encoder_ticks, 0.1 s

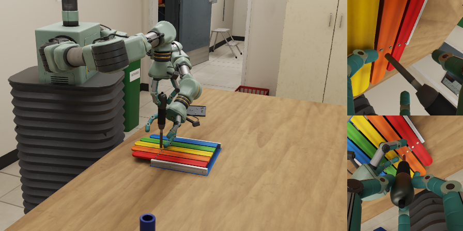R joints 104 46 -90 118 -116 116 25, 425 -207 983, 0 -1 -100, -99 -16 1, 28, tips 0 -25 144, 16 10 143, -20 9 143. L joints 84 2 -109 74 -46 49 -33, 428 -207 845, -38 -71 -59, 63 -66 40, 93, tips 0 54 147, 46 -27 147, -48 -28 147. Torso joints 306. Base. Camera 621 -1565 1421, -10 94 -34, 99 12 2
3227,2571,1024,3390,727,3370,2328,28,0,-25,144,16,10,143,-20,9,143,3004,2075,810,2885,1527,2611,1669,93,0,54,147,46,-27,147,-48,-28,147,306,0,0,2048

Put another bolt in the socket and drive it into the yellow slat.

3244,2574,1029,3391,738,3384,2321,13,-1,-10,137,5,0,136,-2,-2,133,3012,2095,814,2892,1527,2628,1657,74,0,46,147,36,-21,144,-38,-22,147,306,0,0,2048
